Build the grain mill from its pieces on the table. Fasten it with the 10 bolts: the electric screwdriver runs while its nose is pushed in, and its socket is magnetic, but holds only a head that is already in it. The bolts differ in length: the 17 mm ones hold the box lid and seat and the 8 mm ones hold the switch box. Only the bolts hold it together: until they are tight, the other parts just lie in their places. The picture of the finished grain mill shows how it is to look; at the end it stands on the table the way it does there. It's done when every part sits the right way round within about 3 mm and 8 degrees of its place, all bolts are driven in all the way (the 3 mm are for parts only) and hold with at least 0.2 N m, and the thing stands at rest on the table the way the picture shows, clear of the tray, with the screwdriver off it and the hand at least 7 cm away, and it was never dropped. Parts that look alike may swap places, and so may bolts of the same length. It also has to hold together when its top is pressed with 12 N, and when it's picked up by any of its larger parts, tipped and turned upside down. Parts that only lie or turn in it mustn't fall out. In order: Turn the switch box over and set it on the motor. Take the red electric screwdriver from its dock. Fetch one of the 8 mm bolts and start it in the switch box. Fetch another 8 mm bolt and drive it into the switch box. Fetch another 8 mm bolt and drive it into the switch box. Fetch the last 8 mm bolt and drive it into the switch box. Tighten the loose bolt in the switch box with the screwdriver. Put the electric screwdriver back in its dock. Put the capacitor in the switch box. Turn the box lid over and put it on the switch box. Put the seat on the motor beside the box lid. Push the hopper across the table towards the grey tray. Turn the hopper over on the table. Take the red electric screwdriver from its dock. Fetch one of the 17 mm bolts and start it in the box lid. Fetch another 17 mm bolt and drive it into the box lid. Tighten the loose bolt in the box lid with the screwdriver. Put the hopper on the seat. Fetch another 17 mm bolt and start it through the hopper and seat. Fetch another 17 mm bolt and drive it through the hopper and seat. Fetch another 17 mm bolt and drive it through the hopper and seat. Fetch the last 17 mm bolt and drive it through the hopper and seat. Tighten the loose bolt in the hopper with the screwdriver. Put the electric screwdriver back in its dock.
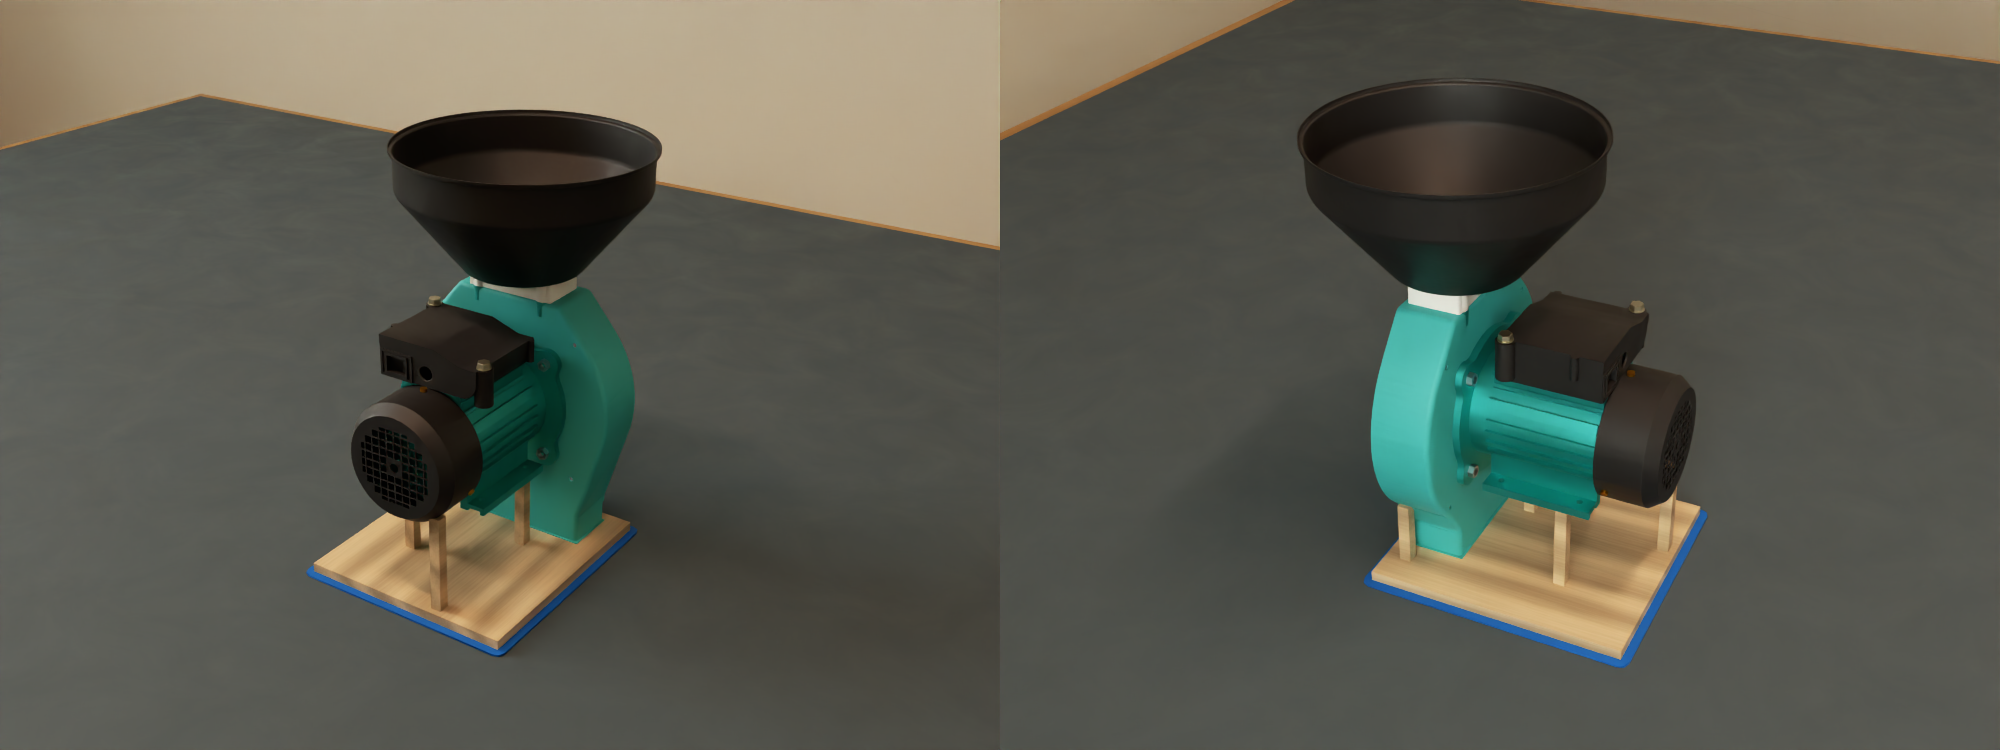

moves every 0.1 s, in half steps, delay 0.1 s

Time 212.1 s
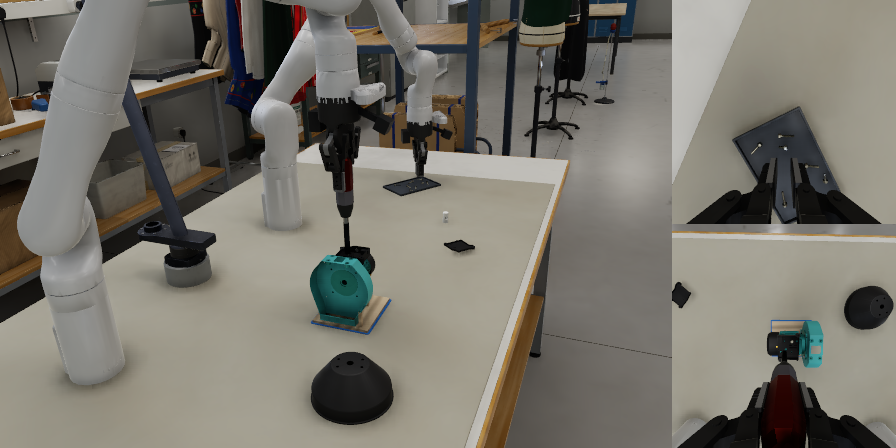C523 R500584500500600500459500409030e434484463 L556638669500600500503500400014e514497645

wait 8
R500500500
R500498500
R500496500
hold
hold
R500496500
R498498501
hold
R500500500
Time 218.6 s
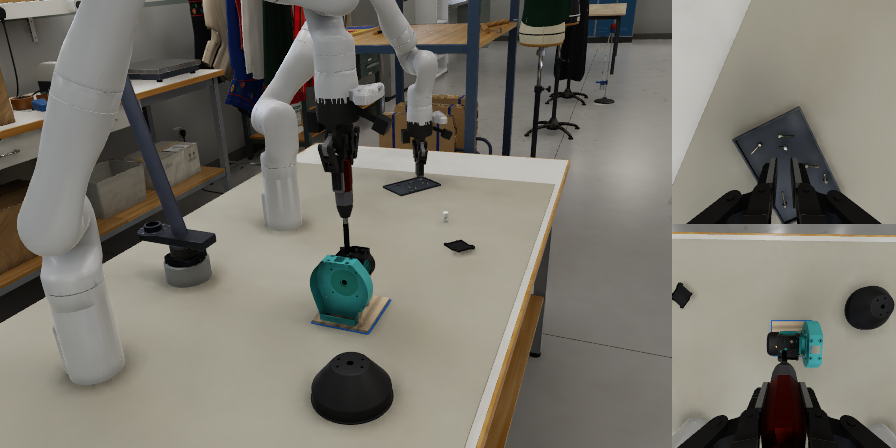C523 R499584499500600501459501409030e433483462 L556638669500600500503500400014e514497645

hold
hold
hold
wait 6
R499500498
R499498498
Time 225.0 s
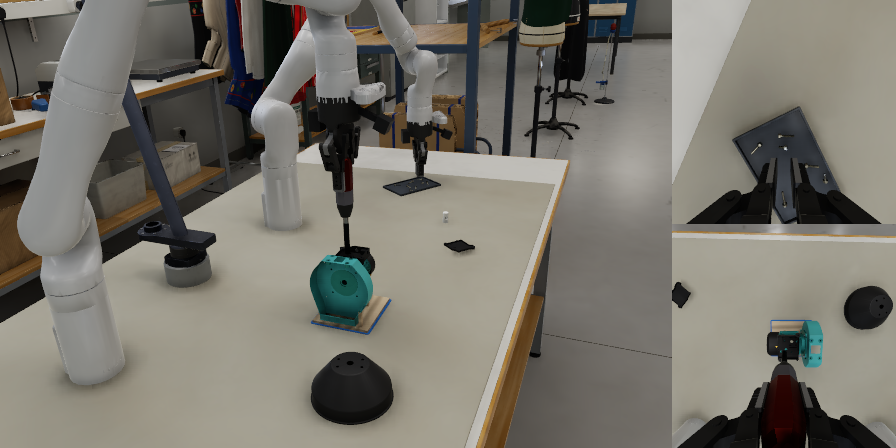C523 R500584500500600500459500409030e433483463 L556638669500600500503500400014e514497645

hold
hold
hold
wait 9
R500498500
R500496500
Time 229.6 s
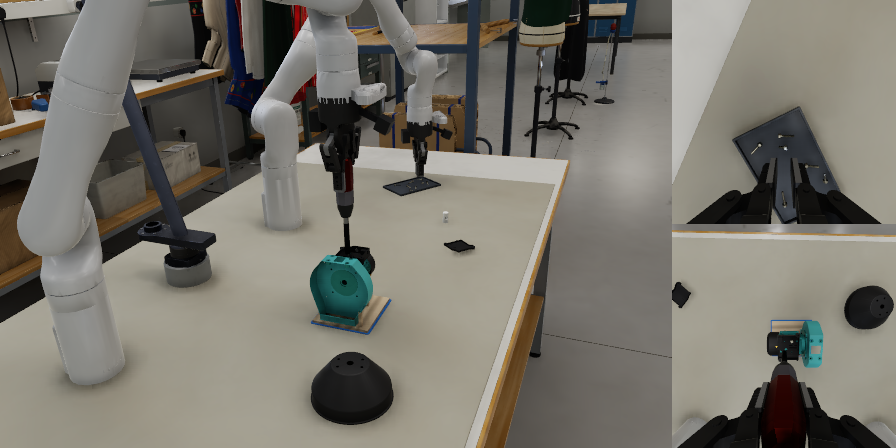C523 R500584500499600501459500409030e434484463 L556638669500600500503500400014e514497645

hold
hold
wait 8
R502500499
R502498499
R502496499
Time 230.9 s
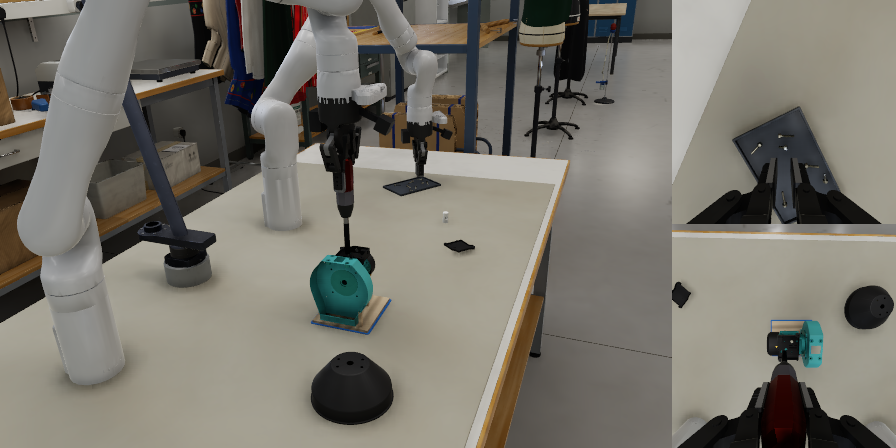C523 R500584500499600501459500409030e434484463 L556638669500600500503500400014e514497645

hold
hold
R502498499
hold
R500500500
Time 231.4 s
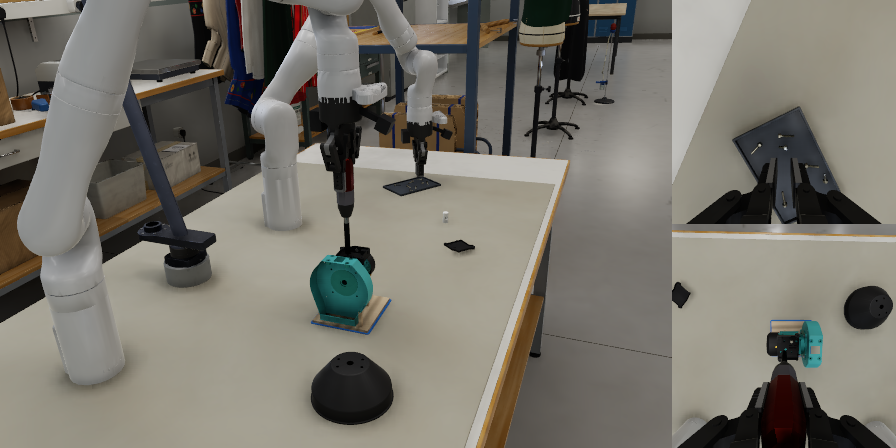C523 R500584500499600500459500409030e434484463 L556638669500600500503500400014e514497645

R500502500
R499504498
hold
hold
hold
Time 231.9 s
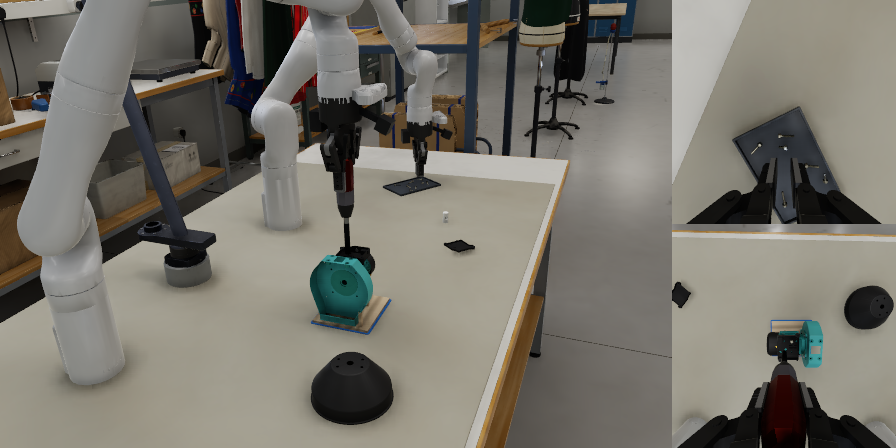C523 R500584500499600501459500409030e434484463 L556638669500600500503500400014e514497645

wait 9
R500502500
R500498500
hold
hold
hold
R498498501
hold
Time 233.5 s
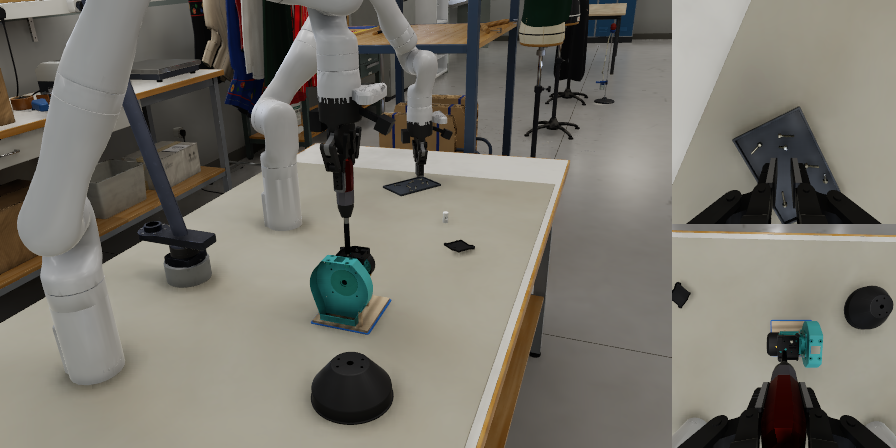C523 R500584500499600500459500409030e434484463 L556638669500600500503500400014e514497645

R498500501
hold
R500502500
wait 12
R500500500
R500496500
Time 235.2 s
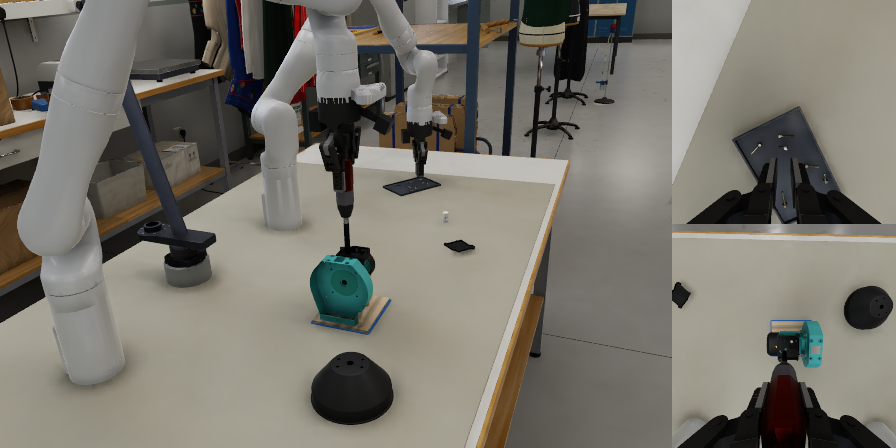C523 R500584500500600500459500409030e434484463 L556638669500600500503500400014e514497645

R500492500
R500488500
hold
hold
hold
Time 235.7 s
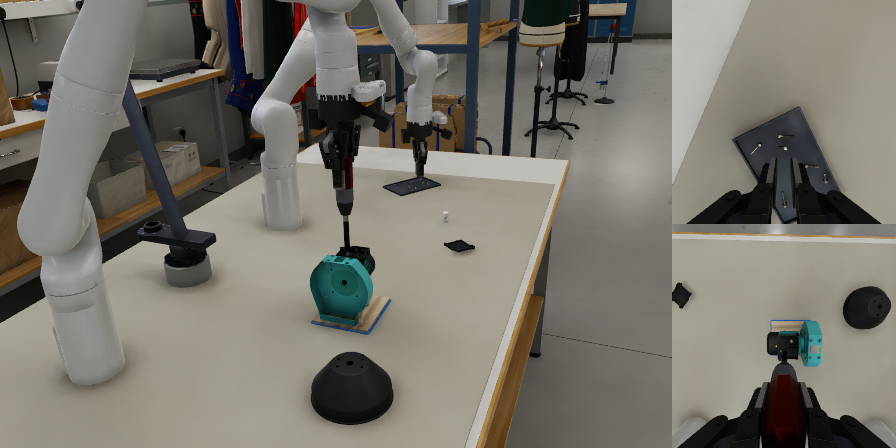C523 R500583500500600500459500409030e433483463 L556638669500600500503500400014e514497645

hold
hold
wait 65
R500490500
R500480500
R500474500
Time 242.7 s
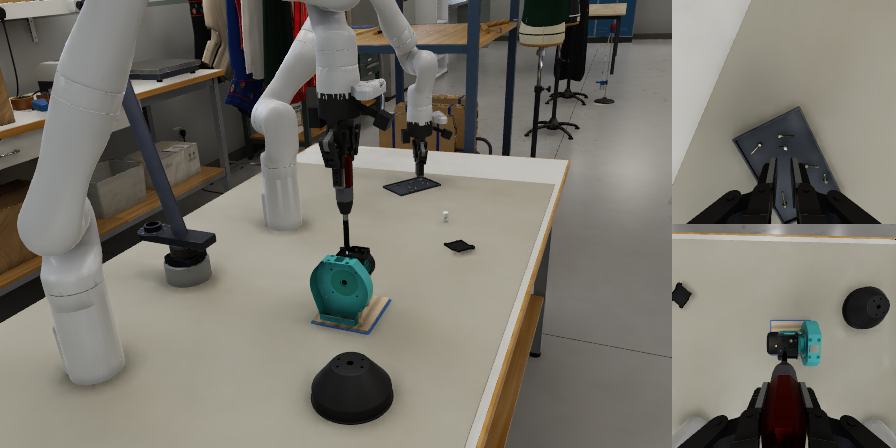C523 R500582500499600500459500409030e433483463 L556638669500600500503500400014e514497645

R500478500
R500484500
hold
hold
hold
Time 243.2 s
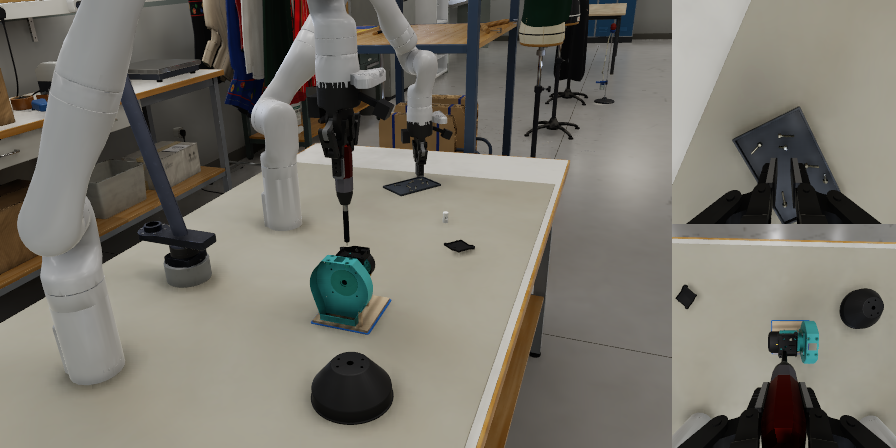C523 R500578500500600500459500409030e432483463 L556638669500600500503500400014e514497645

hold
hold
hold
hold
hold
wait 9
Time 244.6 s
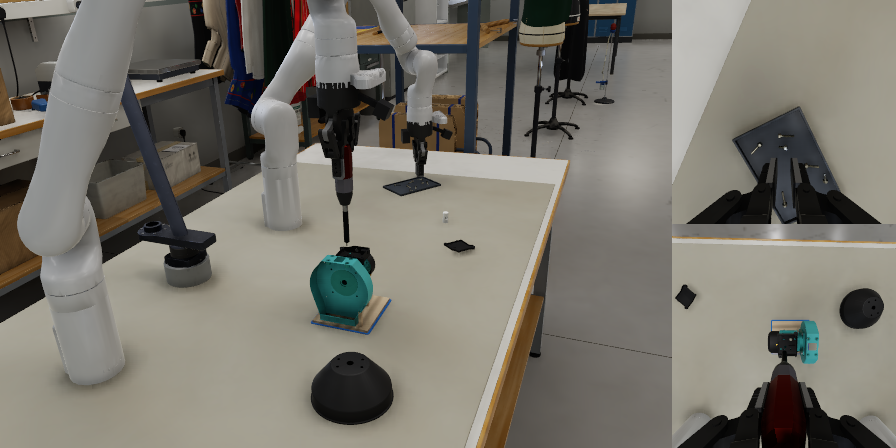C523 R500578500499600500459500409030e432483463 L556638669500600500503500400014e514497645

hold
hold
hold
hold
hold
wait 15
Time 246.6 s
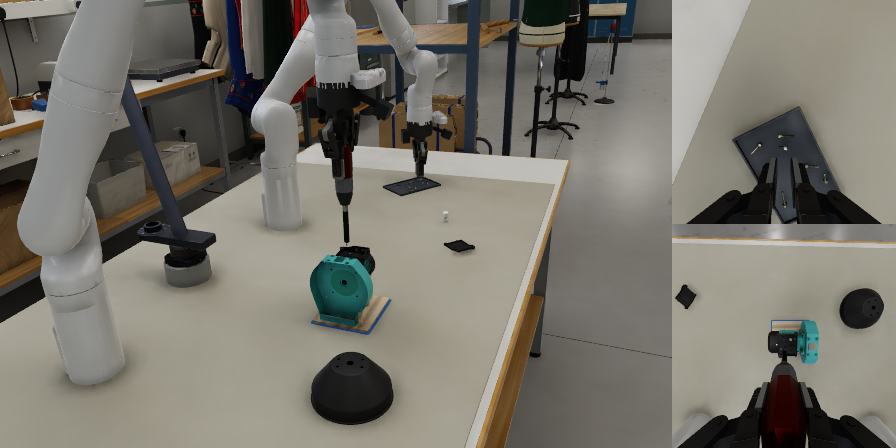C523 R500578500499600500459500409030e432483463 L556638669500600500503500400014e514497645

hold
hold
hold
hold
hold
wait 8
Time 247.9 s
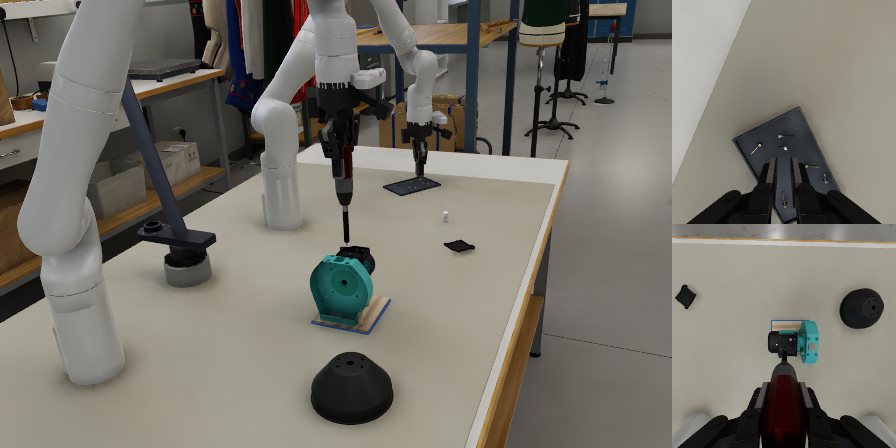C523 R500578500499600500459500409030e432483463 L556638669500600500503500400014e514497645

hold
hold
hold
hold
hold
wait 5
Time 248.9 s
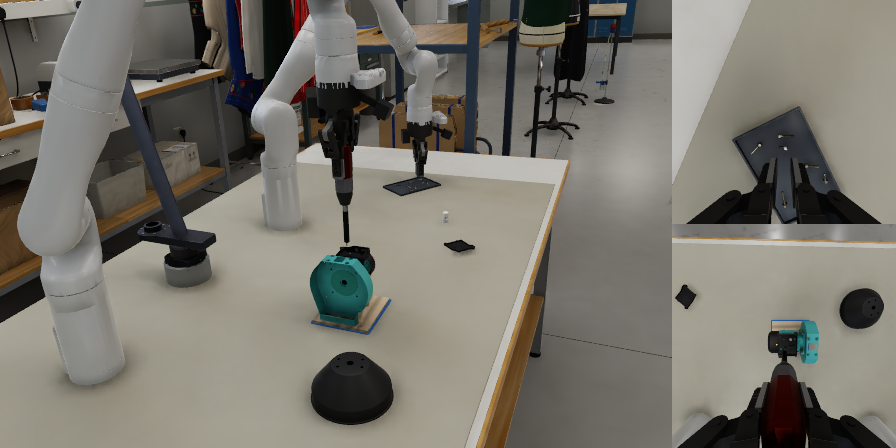C523 R500578500499600500459500409030e432483463 L556638669500600500503500400014e514497645

R500500500
R501508502
R499516503 L501500502
R499520503
R500514500
R499508498
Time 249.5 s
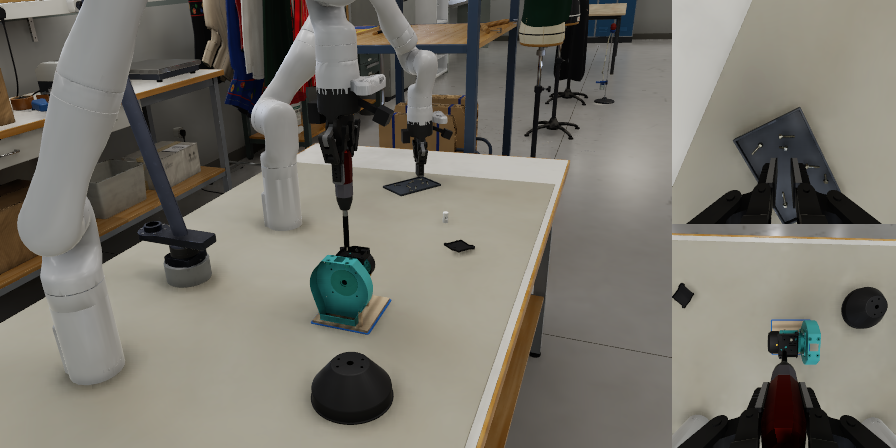C523 R500581500499600500459500409030e433483463 L556638669500600500503500400014e514497645

hold
hold
hold
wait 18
R503500501
R503502501
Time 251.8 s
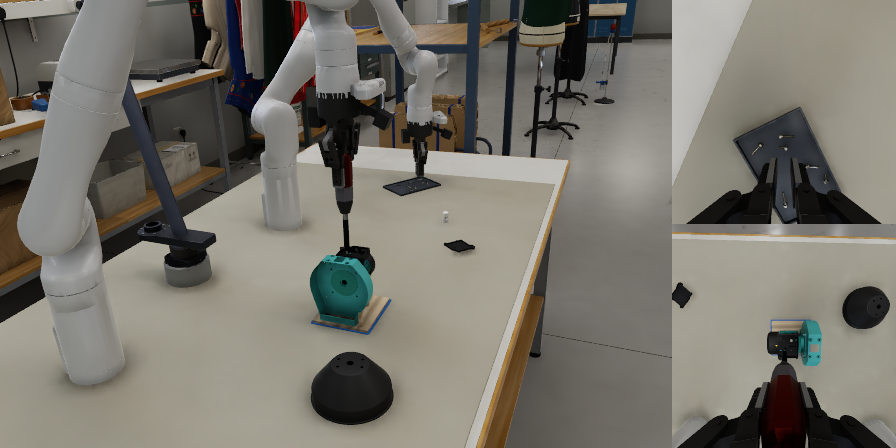C523 R500582500499600500459500409030e433483463 L556638669500600500503500400014e514497645

hold
R500502500
hold
R499502498
R500502500
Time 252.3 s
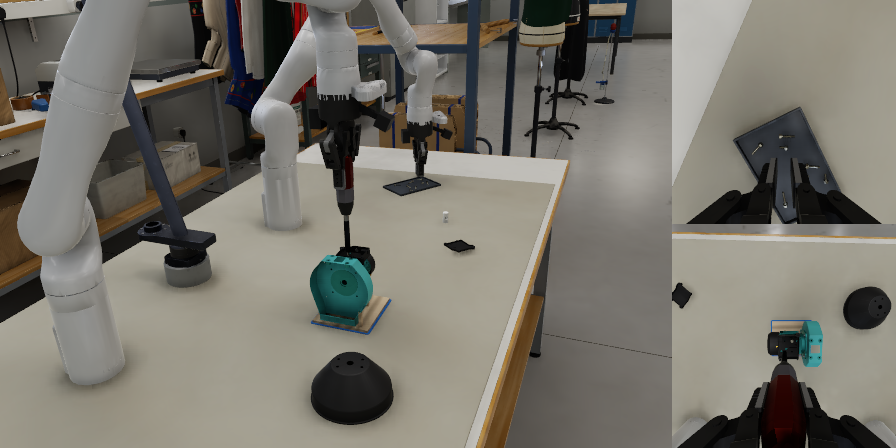C523 R500583500500600500459500409030e434484463 L556638669500600500503500400014e514497645

R500504500
hold
R500506500
hold
hold
R500504500
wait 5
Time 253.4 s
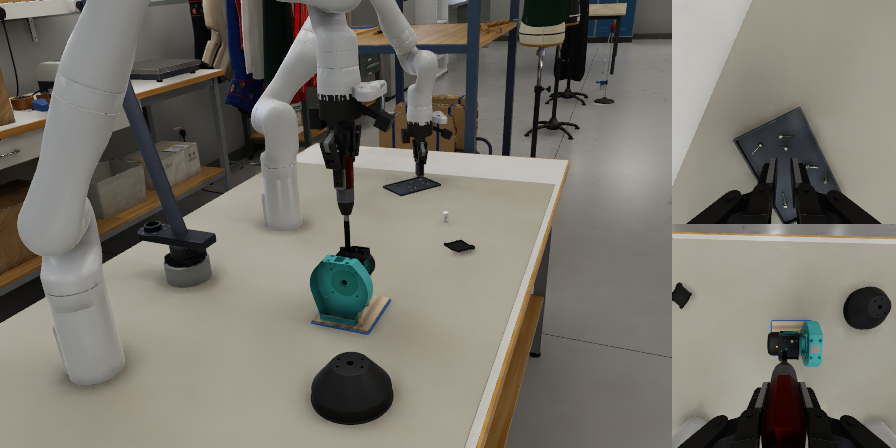C523 R500583500499600500459500409030e434484463 L556638669500600500503500400014e514497645

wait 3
R500500500
R500498500
hold
R500496500
R497496499
hold
R497498499
R497500499
R499502498
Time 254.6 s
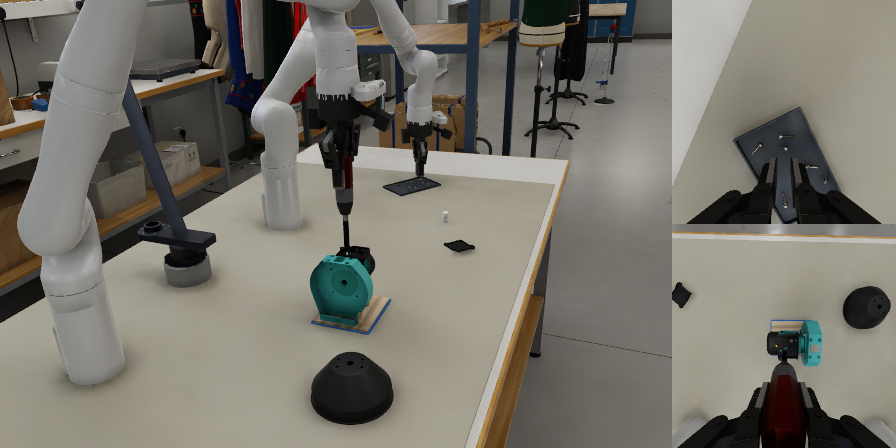C523 R499583500499600500459500409030e433483463 L556638669500600500503500400014e514497645

R500502500
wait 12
R500500500
R500496500
hold
hold
R503496501
R503496501
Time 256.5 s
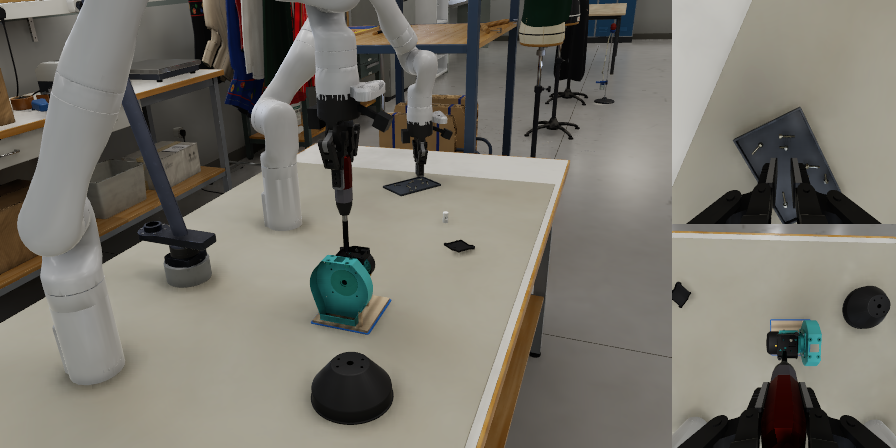C523 R499583500499600500459500409030e433483463 L556638669500600500503500400014e514497645

R503498501
R500500500
R500502500
R500502500
hold
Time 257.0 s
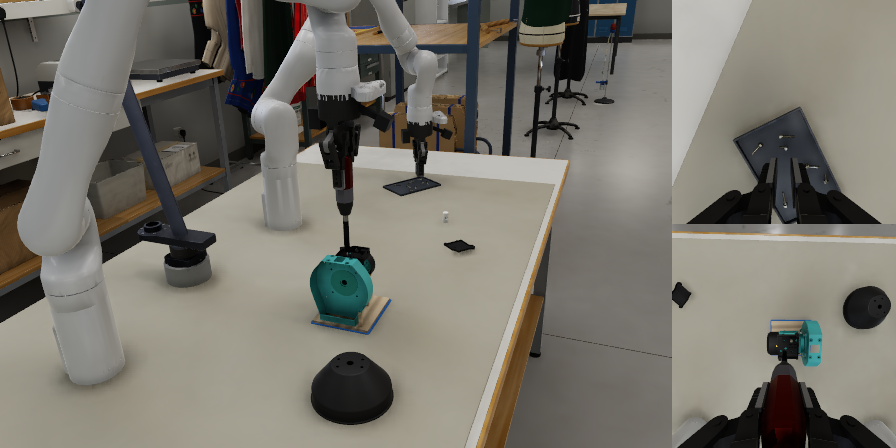C523 R500583500499600500459500409030e433483463 L556638669500600500503500400014e514497645

hold
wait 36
R500500500 L500504500500498500500
R500504500 L500516500500496500500
R500508500 L498526501500494500500
R500508500 L498526501500494500500
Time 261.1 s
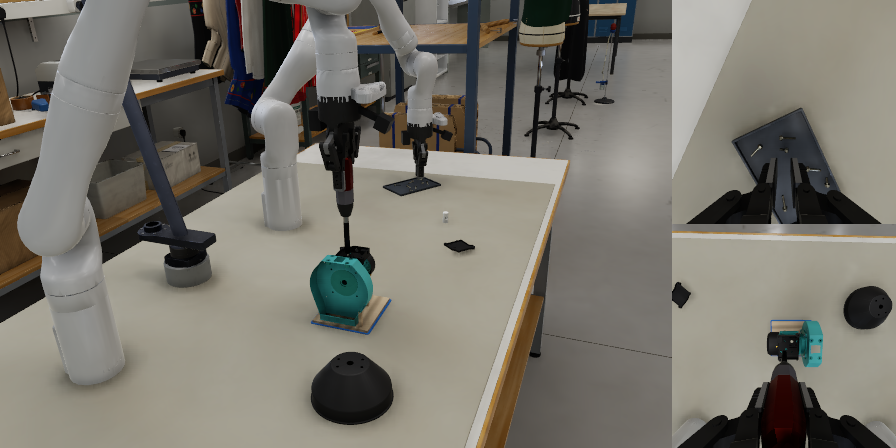C523 R500584500499600500459500409030e434484463 L556640669500600500505500400014e515498645

R500506500 L500522500500494500500
L502518499
L500514500
L500508500
hold
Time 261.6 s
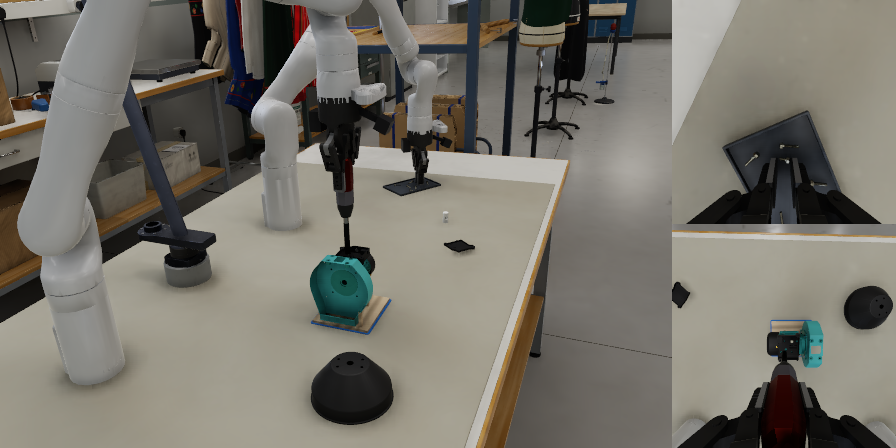C523 R500584500499600500459500409030e434484463 L556645669499600500509500400014e518501647

hold
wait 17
R500506500 L500502500500500500493
R500508500 L500502500500500500493
R500512500 L500502500500500500493
R500514500 L500502500500500500490
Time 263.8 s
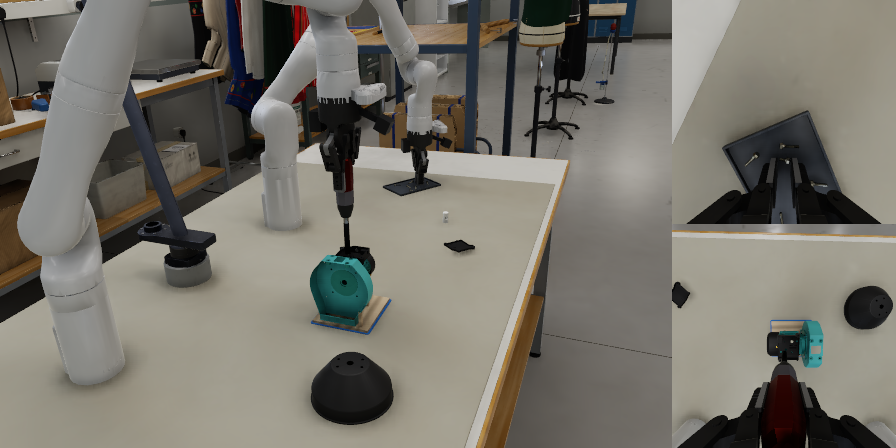C523 R500584500499600500459499409030e434484463 L556645669500600500509500400010e518501647

R500516500
R500516500
R499516498 L500500500
R499516498 L500490500
L500482500500496500500e487490499
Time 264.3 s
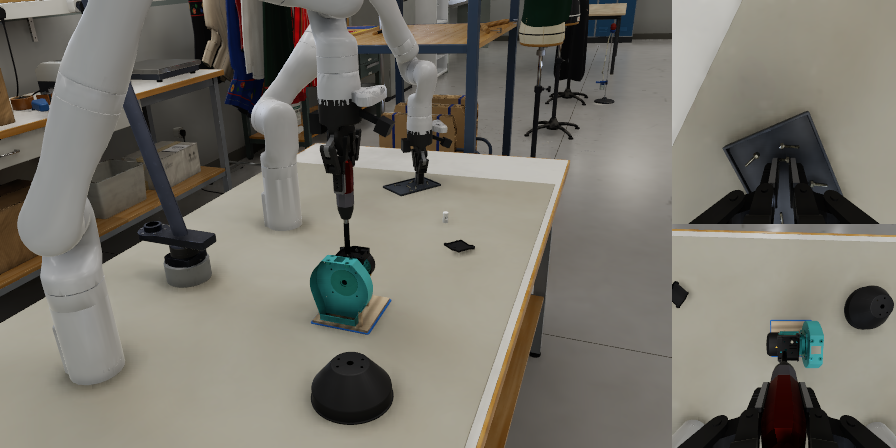C523 R500585500499600500459499409030e434484464 L556645669500600500509500400010e518501647

L499480498500480500500
L496492495498464501500
L495498494500454500500
L497500493500450500500
L497500493500452500500
